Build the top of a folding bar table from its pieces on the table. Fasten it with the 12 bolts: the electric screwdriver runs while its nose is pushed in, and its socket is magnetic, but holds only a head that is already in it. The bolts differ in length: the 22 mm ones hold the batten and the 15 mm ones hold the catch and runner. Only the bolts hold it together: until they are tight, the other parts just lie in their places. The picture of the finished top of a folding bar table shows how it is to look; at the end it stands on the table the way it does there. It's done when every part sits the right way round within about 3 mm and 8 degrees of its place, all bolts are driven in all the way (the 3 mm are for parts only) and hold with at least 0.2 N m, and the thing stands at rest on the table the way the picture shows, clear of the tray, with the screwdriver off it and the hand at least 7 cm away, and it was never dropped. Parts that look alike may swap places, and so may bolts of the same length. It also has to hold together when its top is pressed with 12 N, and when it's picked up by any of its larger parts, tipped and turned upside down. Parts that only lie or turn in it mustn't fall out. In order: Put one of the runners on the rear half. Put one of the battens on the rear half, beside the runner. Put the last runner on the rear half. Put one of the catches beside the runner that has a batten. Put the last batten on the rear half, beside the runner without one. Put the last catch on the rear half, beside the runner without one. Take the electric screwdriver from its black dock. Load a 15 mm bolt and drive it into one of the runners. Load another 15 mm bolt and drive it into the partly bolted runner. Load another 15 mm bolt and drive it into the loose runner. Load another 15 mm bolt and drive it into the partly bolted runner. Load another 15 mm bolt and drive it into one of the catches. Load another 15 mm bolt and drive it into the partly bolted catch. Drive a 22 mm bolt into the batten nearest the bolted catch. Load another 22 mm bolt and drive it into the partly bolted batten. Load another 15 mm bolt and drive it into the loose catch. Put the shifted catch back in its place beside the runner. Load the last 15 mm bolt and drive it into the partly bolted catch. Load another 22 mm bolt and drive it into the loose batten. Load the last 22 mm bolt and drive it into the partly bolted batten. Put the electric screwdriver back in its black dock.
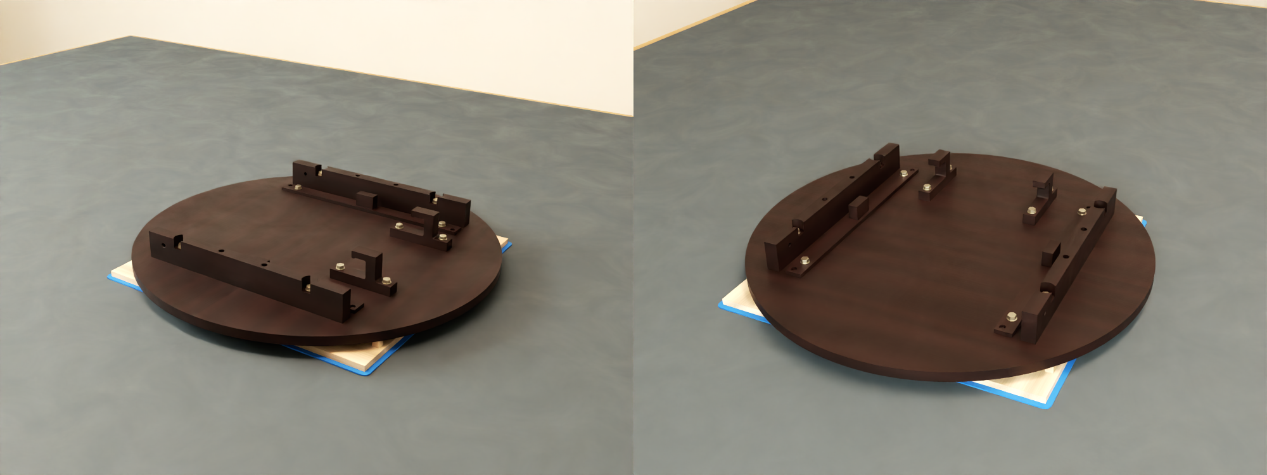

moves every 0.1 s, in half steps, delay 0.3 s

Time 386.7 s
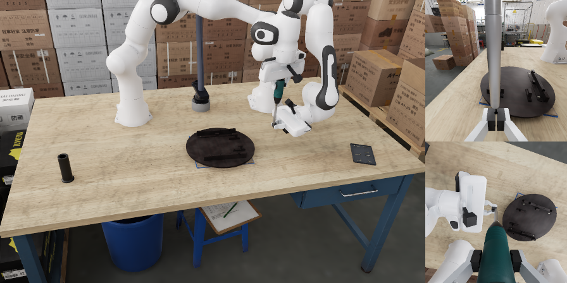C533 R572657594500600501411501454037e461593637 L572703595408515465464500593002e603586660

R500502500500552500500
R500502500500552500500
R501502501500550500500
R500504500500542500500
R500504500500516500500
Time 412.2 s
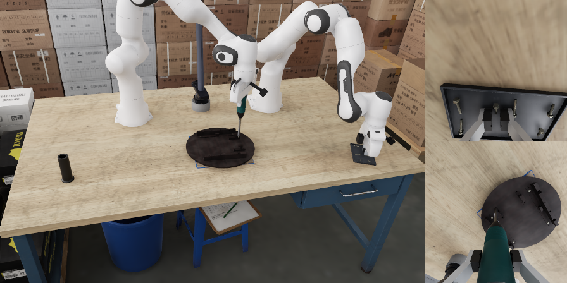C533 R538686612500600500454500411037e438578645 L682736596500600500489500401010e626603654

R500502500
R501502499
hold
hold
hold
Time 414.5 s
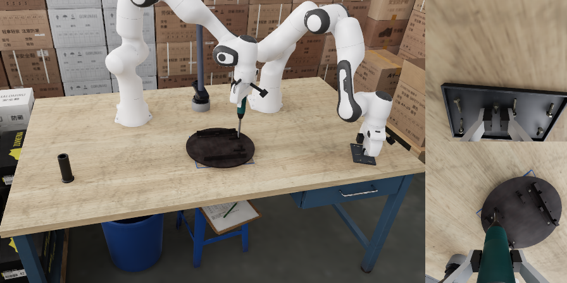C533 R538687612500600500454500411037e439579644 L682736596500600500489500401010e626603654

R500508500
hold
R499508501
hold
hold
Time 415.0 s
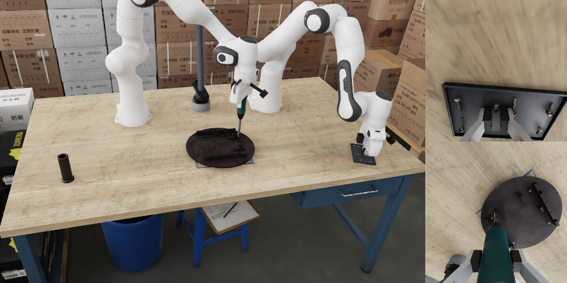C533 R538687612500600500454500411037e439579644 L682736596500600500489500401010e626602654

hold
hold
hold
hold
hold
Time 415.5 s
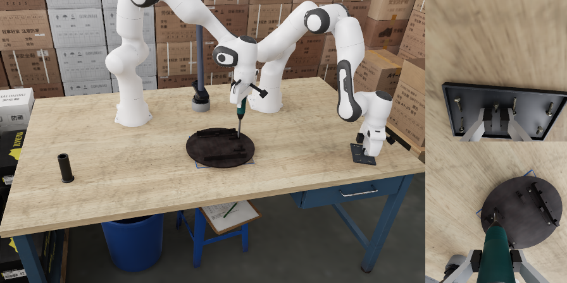C533 R538688612500600500454500411037e439579644 L682736596500600500489500401010e626602654

R501508501
hold
R500508503
R499508501
hold
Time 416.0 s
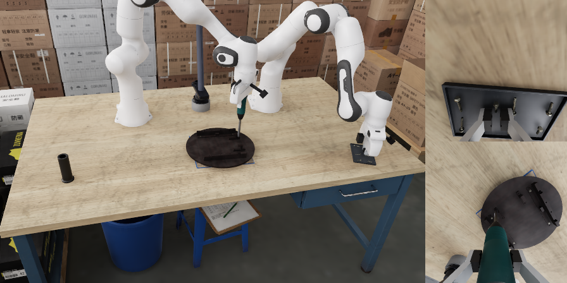C533 R538688612500600500454500411037e439579644 L682736596500600500489500401010e626602654

hold
hold
hold
R499506499
hold
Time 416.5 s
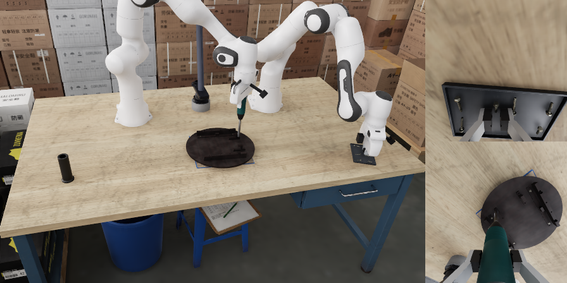C533 R538688612500600500454500411037e440579644 L682736596500600500489500401010e626602654

hold
R499506501
hold
hold
R500506500
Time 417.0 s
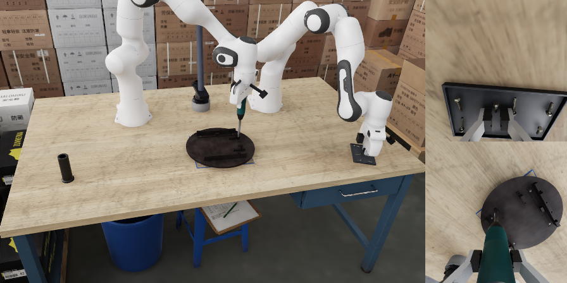C533 R538688612500600500454500411037e439579644 L682736596500600500489500401010e626602654

hold
hold
hold
hold
hold
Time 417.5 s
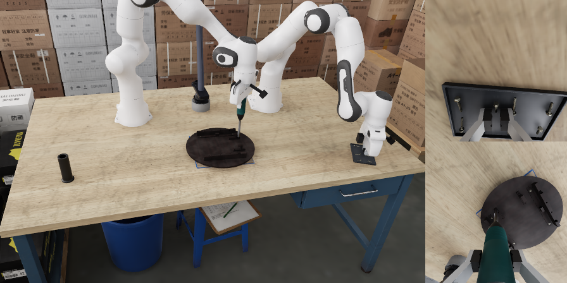C533 R538688612500600500454500411037e439579644 L682736596500600500489500401010e626602654

hold
R499506501
hold
hold
R500506500
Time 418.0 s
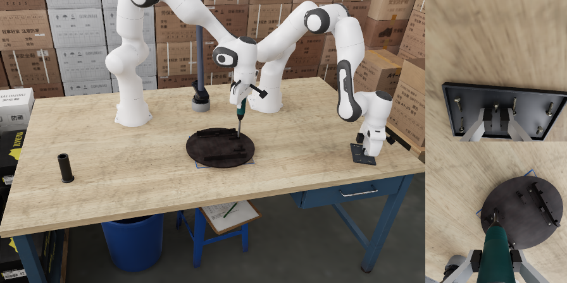C533 R538688612500600500454500411037e440579644 L682736596500600500489500401010e626602654

hold
hold
hold
R500506500
R500508500
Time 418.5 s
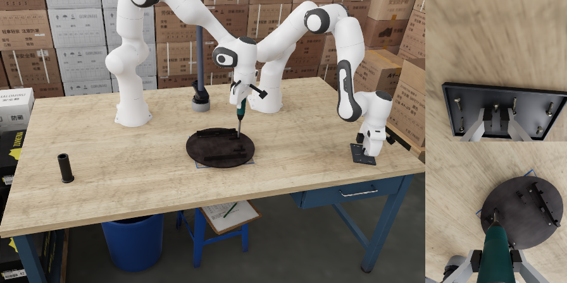C533 R538689612500600500454500411037e440579644 L682736596500600500489500401010e626602654

hold
hold
R499506499
R499508499
hold
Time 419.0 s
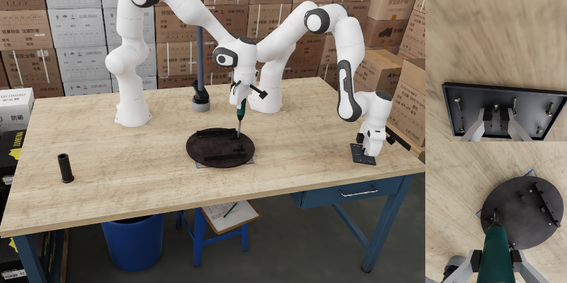C533 R538689612500600500454500411037e440579644 L682736596500600500489500401010e626602654

hold
hold
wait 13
L500498500
L501492501
L501486501
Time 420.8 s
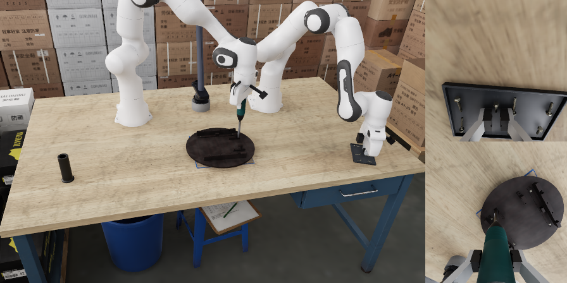C533 R538689612500600500454500411037e440579644 L682736596500600500489500401010e626602654

L501482501
L500484500
hold
hold
hold
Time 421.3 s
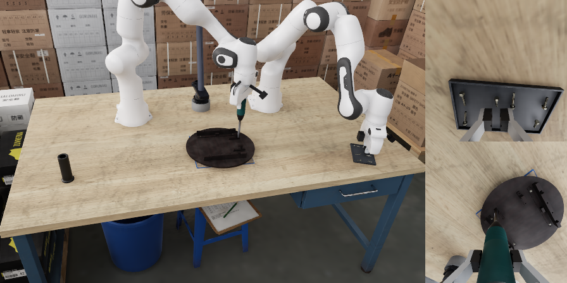C533 R538689612500600500454500411037e440579644 L682733597500600500489500401010e625601655

hold
hold
hold
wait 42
L500504500500502500500
L500512500500504500500
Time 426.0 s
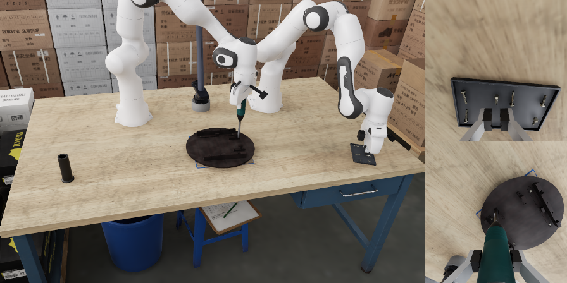C533 R538689612500600500454500411037e440579644 L682732597500600500489500401010e625600655

L500516500
L499516499
L500512497
L500508500
L500504500
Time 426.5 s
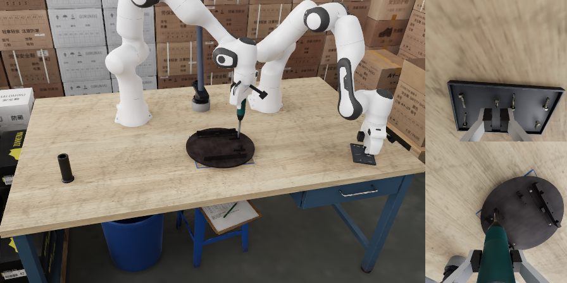C533 R538689612500600500454500411037e440579644 L683734597500600500487500401010e625601655

L500504500
hold
hold
hold
hold
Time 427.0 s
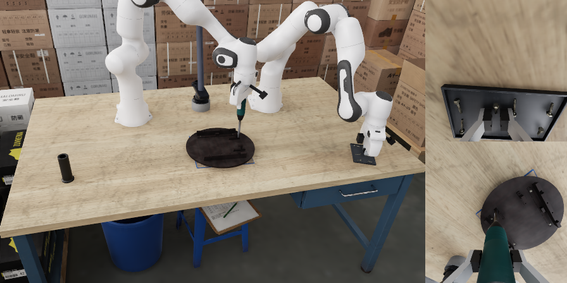C533 R538689612500600500454500411037e440579644 L682736596500600500487500401010e626603654

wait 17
L500500500500500500490
hold
hold
hold
hold
hold
hold
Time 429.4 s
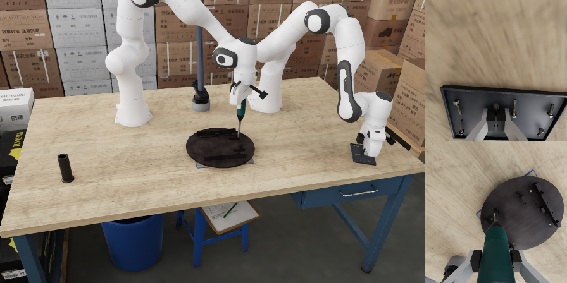C533 R538689612500600500454500411037e440579644 L683736596500600500487500401002e626603654

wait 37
R500500500 L500496500
R499482501 L499480501499498501500
R500460500 L496464501500490506500
R507434496500498500500 L491450503502472514500
R523416484 L483448502505456523500
R542414466501496501500 L474446502506448527500
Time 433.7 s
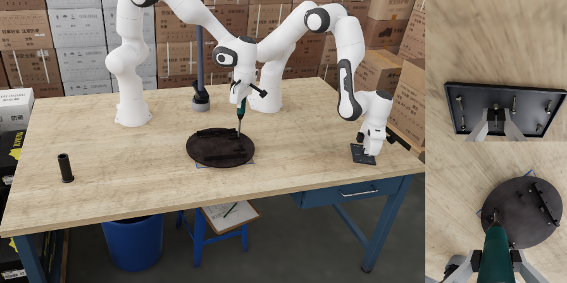C533 R537687612500600500454500411037e439579644 L682734597500600500488500401002e626602655

R557418452 L462452500509444530500
R568422453503498500500 L452460501512442530500
R575420460 L446468501515442530500
R582424464 L441476501517444530500
R585426467499502499500 L436480502520444530500
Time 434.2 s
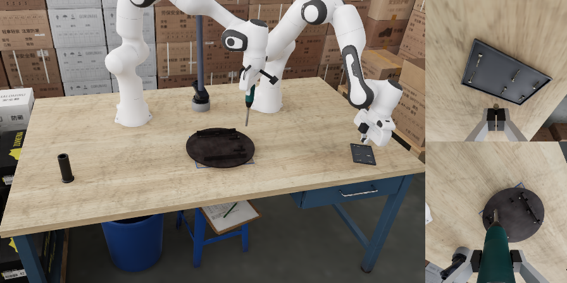C533 R547667604499600501456500410037e439579644 L676721597479598500531507405002e622595660

R583436474497504500500e568548482 L435482504523446530500
R570454481 L435484506525446529500
R544488489499502499500 L435486506527446529500
R520512492 L433484502530448529500
R506516497 L433486502532450531500
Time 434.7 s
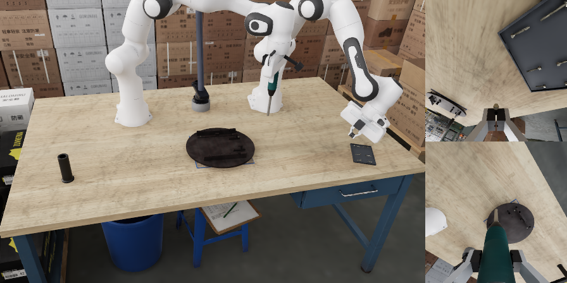C533 R568649596499600501455500411037e454588638 L660715598455589499568534435002e619592662

R500510500499500499500 L431492502533452529500
L432494503534452528500
L432494501536454529500
L431494502539454530500
L429496501539456530500
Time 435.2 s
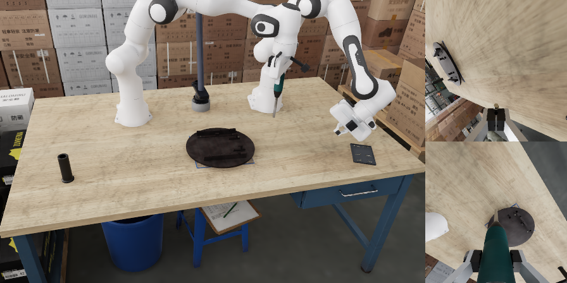C533 R572651595500600500454500411037e459592636 L644712598436577496576562479002e617590663

L426494500540458528500
L428494499541460530500
L424492498543462531500
L421490497543464531500
L417488496546466531500
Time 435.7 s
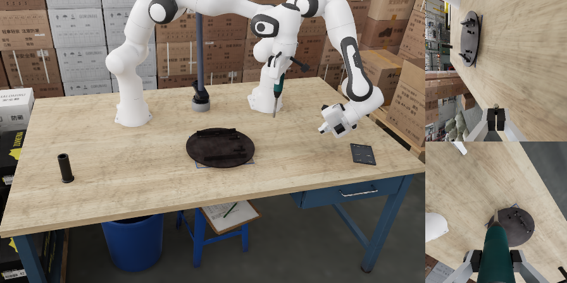C533 R572651595500600500454500411037e459592636 L623711599420559490552577538002e614589663

L415488494546466531500
L414490493546468531500
L413492491547470533500
L410492491548470534500
L411488493546472534500
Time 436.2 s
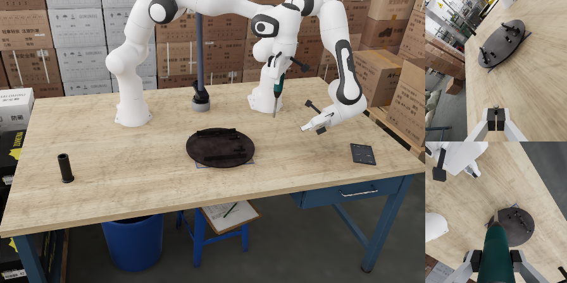C533 R572651595500600500454500411037e459592636 L602708598410540482511561579002e611588662

L412484494543474534500
L424484495540478531500
L439488494532484525500
L459492494522488518500
L477496496515492513500
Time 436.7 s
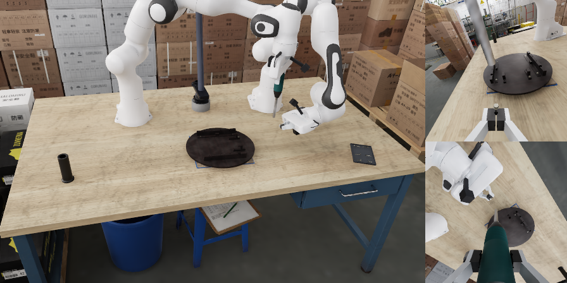C533 R572651595500600500454500411037e459592636 L579705596407522472476520595002e607587660

L490496498510496507500
L496498498504498504500
hold
hold
hold
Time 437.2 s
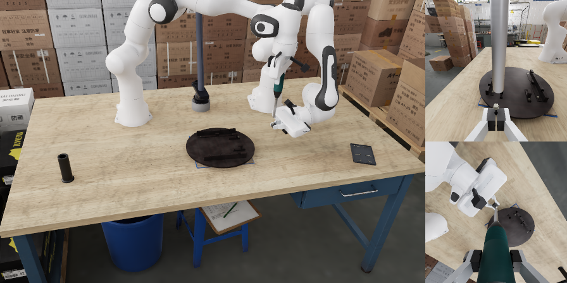C533 R571651595500600500454500411037e459592636 L571703594407515467467500594002e605587660

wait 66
R500502497
R499512496
R496522493
R497526494
R500522497
R500514503
